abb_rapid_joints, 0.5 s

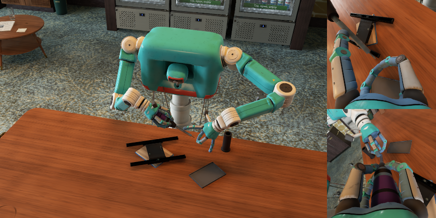R joints 34 8 -19 109 65 -82 133, 416 37 190, 4 88 -47, 22 -46 -86, 24, tips 0 -16 122, 18 0 122, 0 21 122, -18 0 122. L joints 53 67 -60 112 -75 52 -137, 417 174 112, 0 -64 -76, -100 0 0, 0, tips 0 4 111, 85 0 117, 0 -4 110, -84 0 117. Torso joints 407. Base. Camera 1626 329 1156, -79 -21 -58, -26 96 1
T_ROB_R: MoveAbsJ [34.0,7.6,-19.4,108.9,65.4,-82.1,133.1], vmax, fine, tool0;
T_ROB_R: g_MoveTo 23.7;
T_ROB_R: Set_thumb [0.0,-16.0,122.0];
T_ROB_R: Set_index [18.2,0.0,121.8];
T_ROB_R: Set_middle [0.0,21.1,121.9];
T_ROB_R: Set_ring [-18.1,0.0,121.9];
T_ROB_L: MoveAbsJ [53.3,66.9,-59.9,111.5,-74.6,52.5,-136.8], vmax, fine, tool0;
T_ROB_L: g_MoveTo 0.0;
T_ROB_L: Set_thumb [0.0,4.4,110.6];
T_ROB_L: Set_index [84.6,0.0,116.9];
T_ROB_L: Set_middle [0.0,-4.5,110.1];
T_ROB_L: Set_ring [-84.4,0.0,117.3];
Set_torso [407.2];
Set_base [0.0,0.0,0.0];

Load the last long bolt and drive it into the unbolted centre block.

T_ROB_R: MoveAbsJ [35.2,10.1,-17.8,111.3,67.2,-85.2,134.3], vmax, fine, tool0;
T_ROB_R: g_MoveTo 8.5;
T_ROB_R: Set_thumb [-1.0,5.0,109.0];
T_ROB_R: Set_index [-16.8,9.0,92.8];
T_ROB_R: Set_middle [-3.0,-19.9,83.9];
T_ROB_R: Set_ring [18.9,7.0,92.9];
T_ROB_L: MoveAbsJ [53.9,67.1,-60.3,111.3,-74.7,53.3,-135.2], vmax, fine, tool0;
T_ROB_L: g_MoveTo 0.5;
T_ROB_L: Set_thumb [0.0,-12.9,93.2];
T_ROB_L: Set_index [82.1,0.0,118.8];
T_ROB_L: Set_middle [0.0,19.8,82.9];
T_ROB_L: Set_ring [-81.4,0.0,119.3];
